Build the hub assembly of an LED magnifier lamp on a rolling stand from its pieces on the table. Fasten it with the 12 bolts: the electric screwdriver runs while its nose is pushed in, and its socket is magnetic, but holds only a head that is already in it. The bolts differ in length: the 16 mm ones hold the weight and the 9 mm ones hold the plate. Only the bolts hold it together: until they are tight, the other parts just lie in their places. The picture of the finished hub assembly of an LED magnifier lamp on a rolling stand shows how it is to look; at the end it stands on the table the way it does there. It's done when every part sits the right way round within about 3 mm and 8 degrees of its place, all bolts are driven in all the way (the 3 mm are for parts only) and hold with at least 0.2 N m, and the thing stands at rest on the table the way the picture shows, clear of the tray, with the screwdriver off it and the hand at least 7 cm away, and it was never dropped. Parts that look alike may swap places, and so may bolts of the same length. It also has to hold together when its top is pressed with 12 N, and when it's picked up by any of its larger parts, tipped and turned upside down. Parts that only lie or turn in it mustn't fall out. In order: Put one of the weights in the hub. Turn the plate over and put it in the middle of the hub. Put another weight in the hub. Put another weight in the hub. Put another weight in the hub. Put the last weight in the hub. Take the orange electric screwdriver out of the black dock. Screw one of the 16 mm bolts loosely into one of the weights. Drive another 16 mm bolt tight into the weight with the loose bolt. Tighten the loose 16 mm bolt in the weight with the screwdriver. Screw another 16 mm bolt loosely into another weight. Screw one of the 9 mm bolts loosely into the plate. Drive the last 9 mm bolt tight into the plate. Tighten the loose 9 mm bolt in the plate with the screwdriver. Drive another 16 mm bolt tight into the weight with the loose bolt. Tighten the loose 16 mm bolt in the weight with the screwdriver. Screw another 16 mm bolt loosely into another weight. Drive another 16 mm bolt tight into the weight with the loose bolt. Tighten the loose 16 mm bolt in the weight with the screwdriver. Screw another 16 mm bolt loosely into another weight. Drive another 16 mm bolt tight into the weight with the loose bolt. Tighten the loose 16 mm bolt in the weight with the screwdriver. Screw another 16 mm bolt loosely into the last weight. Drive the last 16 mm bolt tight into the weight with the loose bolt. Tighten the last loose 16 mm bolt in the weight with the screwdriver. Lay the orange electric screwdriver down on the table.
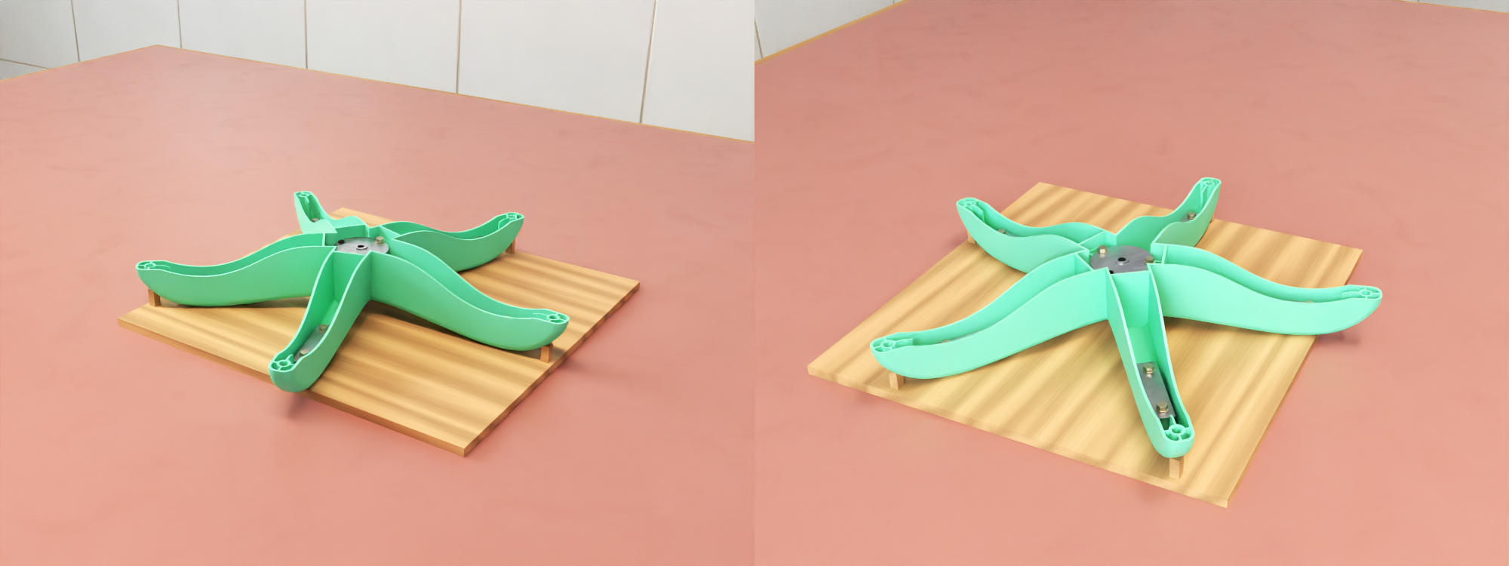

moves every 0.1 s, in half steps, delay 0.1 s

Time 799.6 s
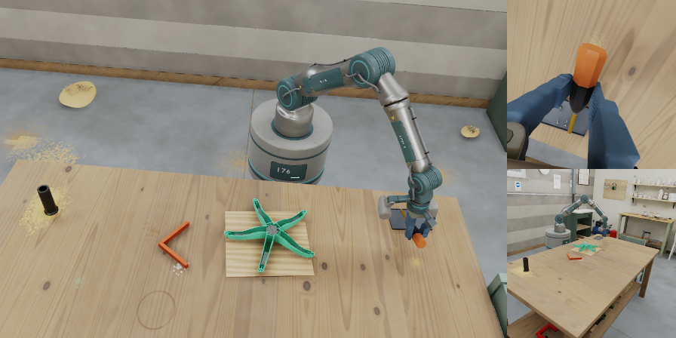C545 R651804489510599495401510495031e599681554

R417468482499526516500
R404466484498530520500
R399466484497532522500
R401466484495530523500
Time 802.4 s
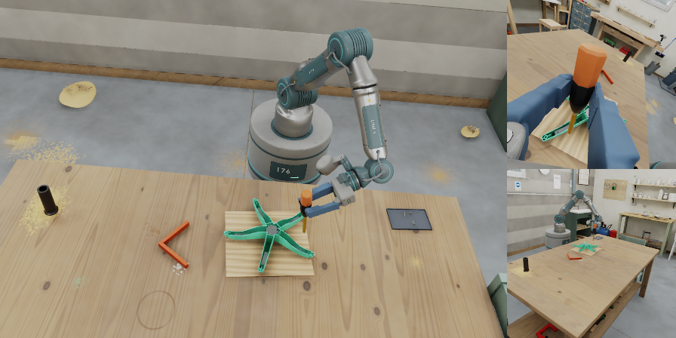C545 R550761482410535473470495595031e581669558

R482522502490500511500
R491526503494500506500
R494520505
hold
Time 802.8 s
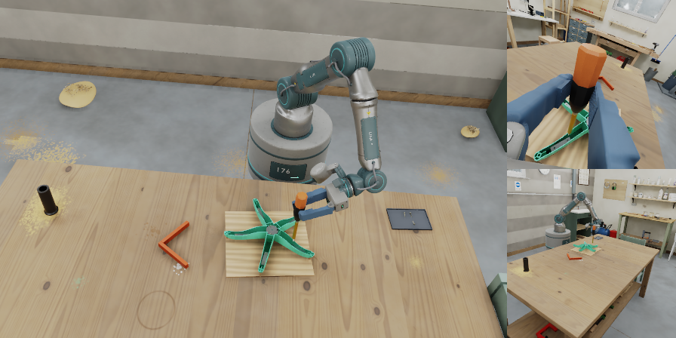C545 R547765482407525472471500596031e583674553

R497498501
hold
hold
hold
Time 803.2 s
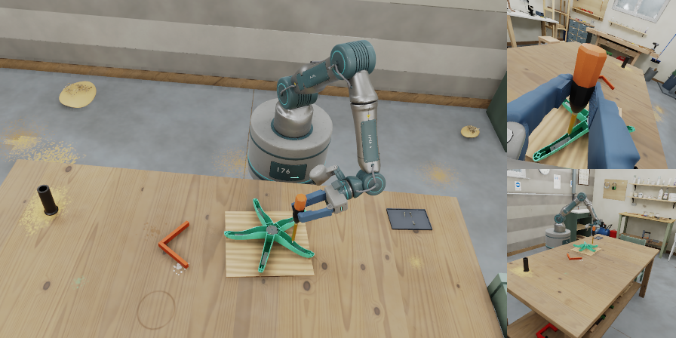C545 R546767482407524472471500596031e583675552

hold
hold
hold
hold
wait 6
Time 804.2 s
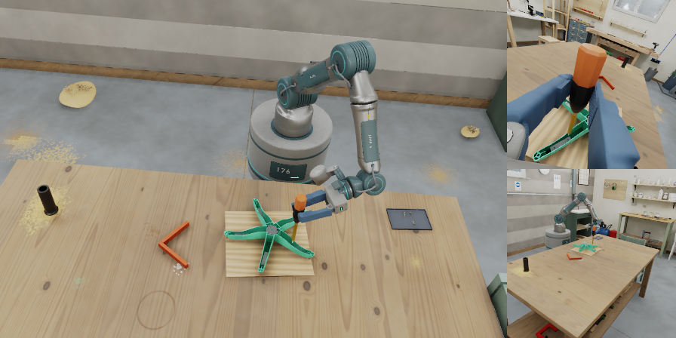C545 R546767482407524472471500596031e583675552

hold
hold
hold
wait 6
R499498504
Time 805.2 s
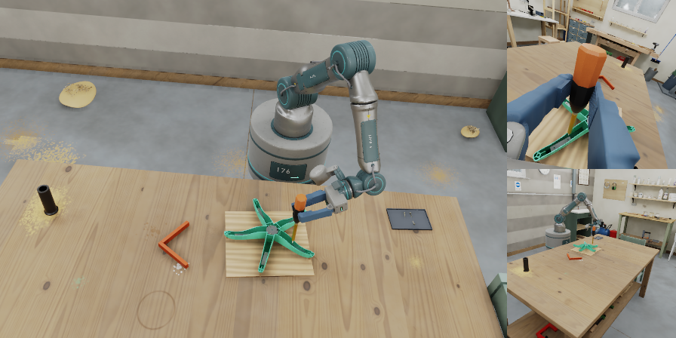C545 R546767482407524472471500596031e583675552

R503502505
R504504508
R504506508
R503508505
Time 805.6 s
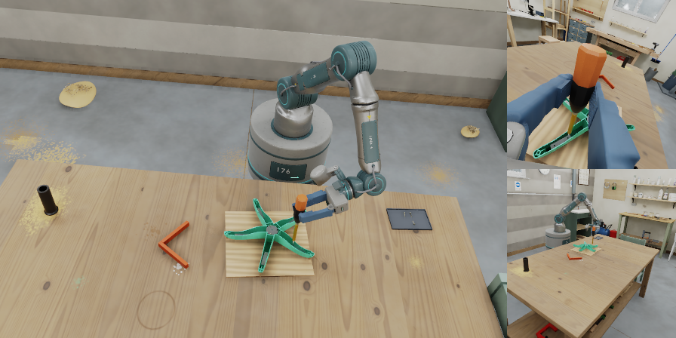C545 R547768483407524471471500596031e584675552

R501508503
R499508502
R497506503
R497504503
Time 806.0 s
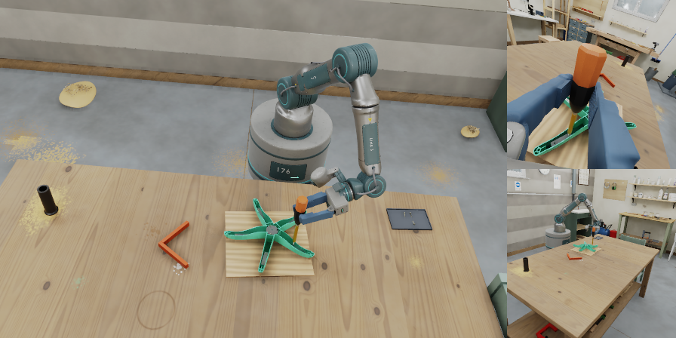C545 R548771483407524472471500596031e585677551

R497502501
R499502502
R499502502
hold
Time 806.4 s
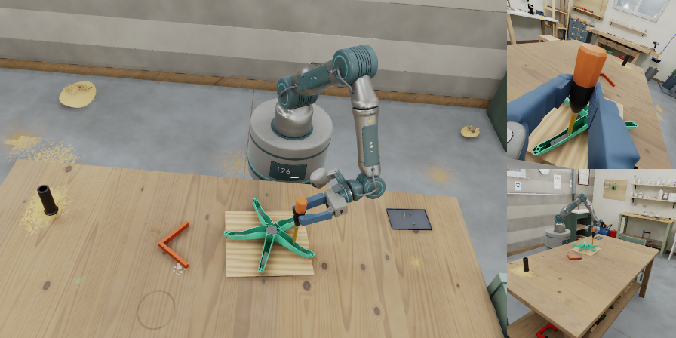C545 R548772483407524472471500596031e585677550

R497500503
R497500503
R497500503
hold
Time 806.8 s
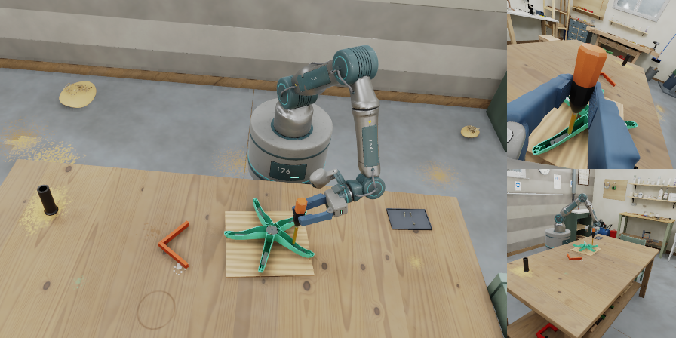C545 R548773483407524471471500596031e585678549

R498502501
hold
R498496501
hold
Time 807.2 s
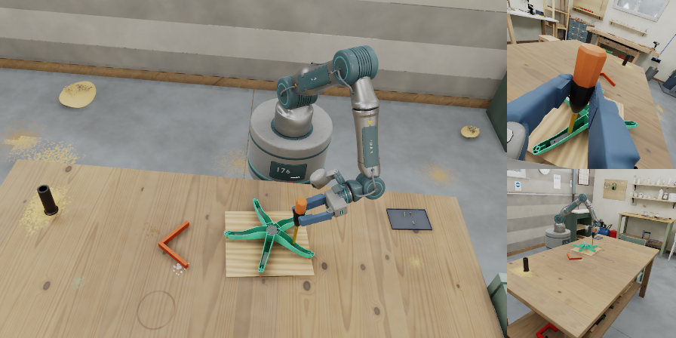C545 R548773483407524471471500596031e585678549

hold
hold
hold
hold
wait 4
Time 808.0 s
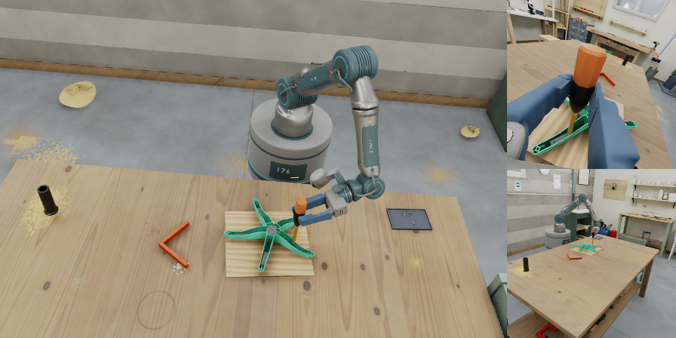C545 R548773483407524471471500596031e585678550

hold
R498498499
R499498497
hold
R497498501497500501500
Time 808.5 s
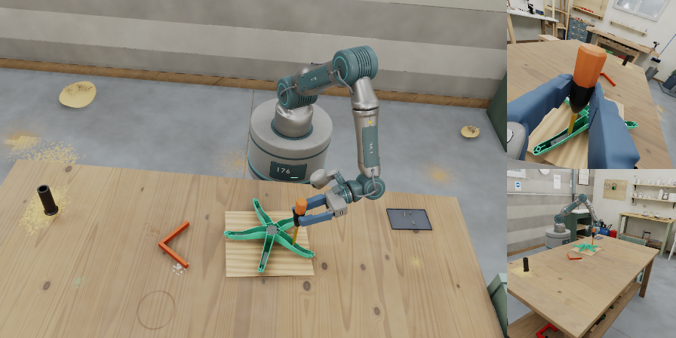C545 R548773482407524472471500596031e585678549

hold
R498498506
hold
hold
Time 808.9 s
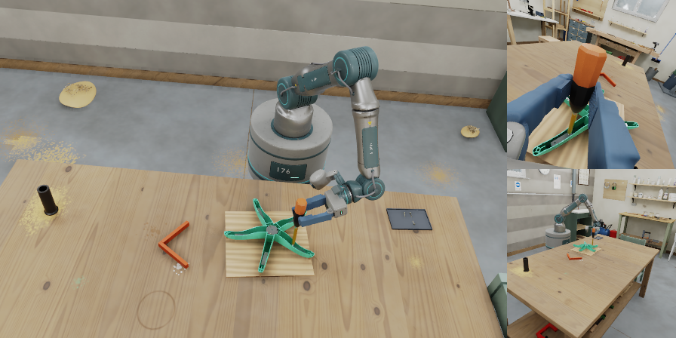C545 R547773483407524471471501596031e586678549

R498498501
R498500501
R498502499
R498502499
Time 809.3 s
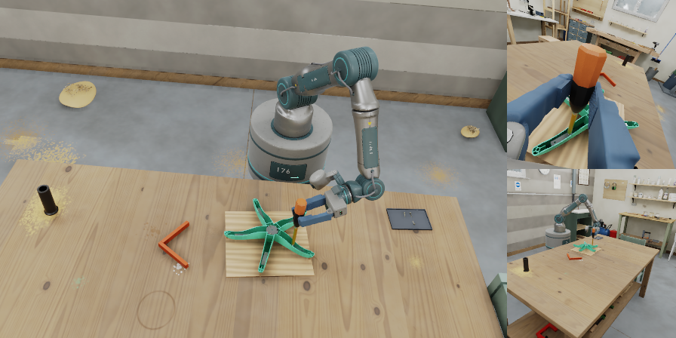C545 R547774483407524471471500596031e586678549

hold
R496498501
hold
hold
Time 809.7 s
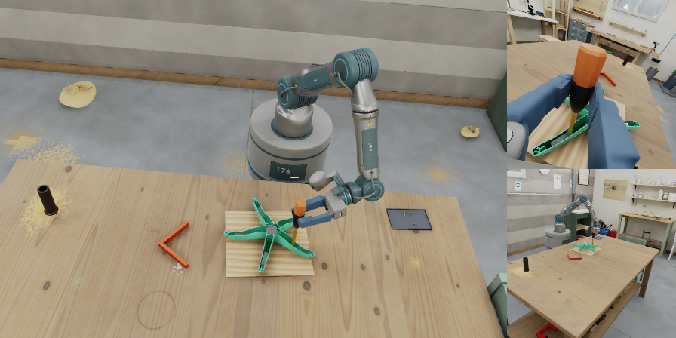C545 R547774482407524471471500596031e586679548

R499498502
R499500504
R499502504
hold
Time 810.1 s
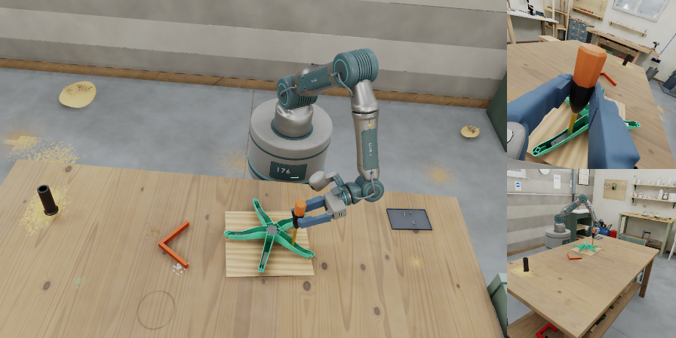C545 R547775482407524471471500596031e586679548

R499500502
hold
hold
R498498501
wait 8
R499496502
hold
R501496504
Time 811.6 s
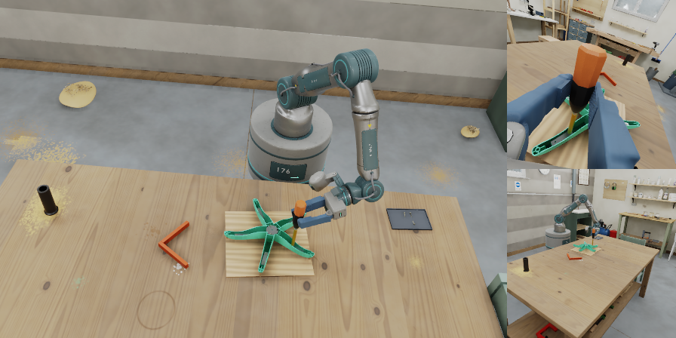C545 R547775482407524471471500596031e586680548

R500496506
R501498504
hold
hold
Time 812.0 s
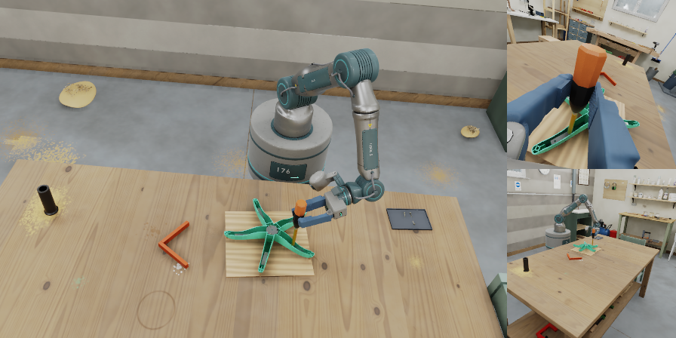C545 R548775483407523471471501596031e586679548

R498498501
R496498501
R496500501
hold
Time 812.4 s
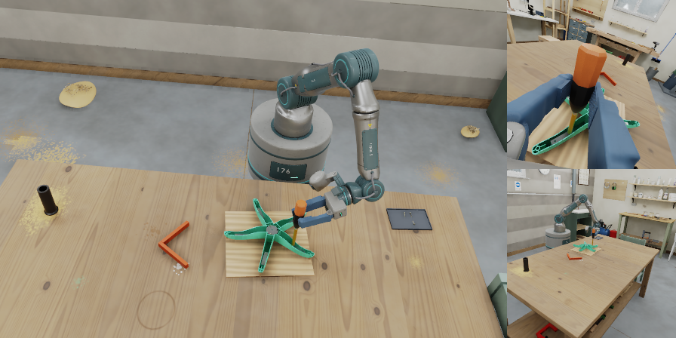C545 R547775483407524471471500596031e586679548

hold
hold
hold
hold
hold
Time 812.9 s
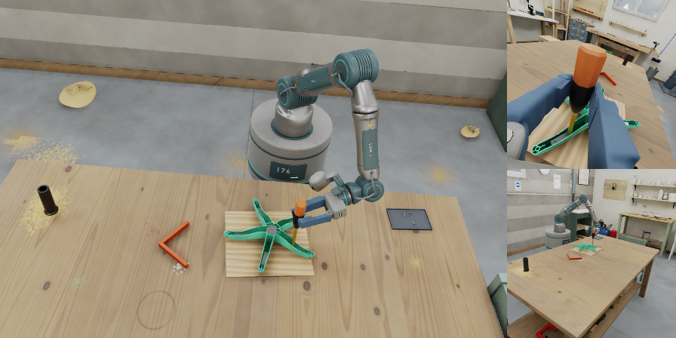C545 R547775483407524471471501596031e586680548

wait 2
R498500499
R498502499
hold
R499502502
R499502502
